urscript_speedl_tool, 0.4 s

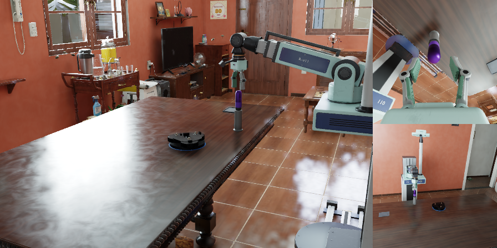R 253 347 1856, 0 100 1, -43 -1 90, 61. Base. Camera 578, -1 28 96, 100 2 0

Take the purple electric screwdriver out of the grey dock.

speedl(in_tool([-0.003, -0.006, 0.044, 0.00, 0.00, 0.00]), a=5)
rq_move(103)
set_base([0.000, 0.000, 0.000])
